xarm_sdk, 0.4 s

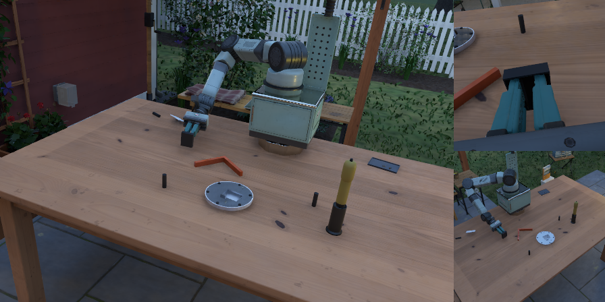R 265 -314 69, 94 14 -30, 16 -99 4, 15. Camera 1514 309 696, -84 -31 -44, -38 92 8
arm.set_servo_cartesian([264.6, -313.8, 69.2, 171.7, -72.3, 17.2])
arm.set_gripper_position(132)

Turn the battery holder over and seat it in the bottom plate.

arm.set_servo_cartesian([352.8, -344.0, 85.1, 153.6, -57.6, 36.6])
arm.set_gripper_position(88)
